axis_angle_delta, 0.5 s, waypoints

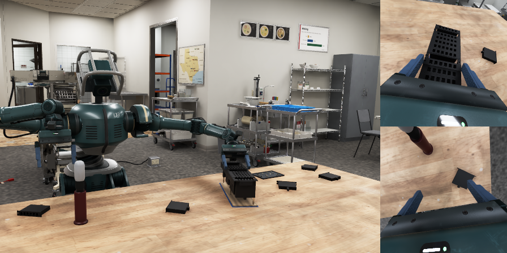R 444 -269 183, 26 0 -97, 0 -100 0, 110. L 591 459 122, 78 -36 -50, -42 -91 0, 93. Base. Camera 1757 -453 502, -86 49 -14, 49 87 2

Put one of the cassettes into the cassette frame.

right position: 0.0 0.0 0.0
left position: 0.0 0.0 -0.1; rotation: 0.79 -0.60 -0.12 0.1; gripper: 10.8
base: 0.0 0.0 0.0
